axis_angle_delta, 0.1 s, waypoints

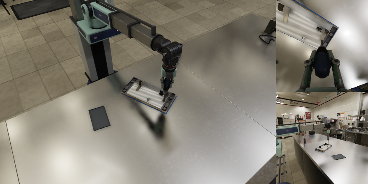R 855 37 923, -1 1 -100, 55 84 1, 30. Base. Camera 1359 -471 1647, -56 36 -74, 55 84 -1

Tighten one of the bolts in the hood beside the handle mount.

position: 0.0 -0.1 -0.4; rotation: 0.25 -0.95 -0.20 0.7; gripper: 0.0
base: 0.0 0.0 0.0
